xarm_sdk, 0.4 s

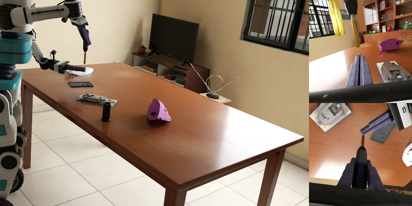R 447 167 311, 41 21 -89, -44 90 0, 29. L 433 163 140, 93 -36 0, -36 -93 -1, 2. Base. Camera 335 -2084 726, 24 92 -32, 97 -21 12
right.set_servo_cartesian([446.6, 166.6, 310.9, 179.8, 27.5, -153.9])
right.set_gripper_position(192)
left.set_servo_cartesian([433.3, 163.3, 139.6, -65.8, -89.7, -135.6])
left.set_gripper_position(11)
base.move(0.0, 0.0, 0.0)

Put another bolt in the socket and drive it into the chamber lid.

right.set_servo_cartesian([446.4, 166.2, 311.5, 179.8, 27.6, -153.9])
right.set_gripper_position(126)
left.set_servo_cartesian([433.3, 163.4, 141.7, -71.3, -89.7, -130.1])
left.set_gripper_position(35)
base.move(-0.1, 0.0, 0.0)
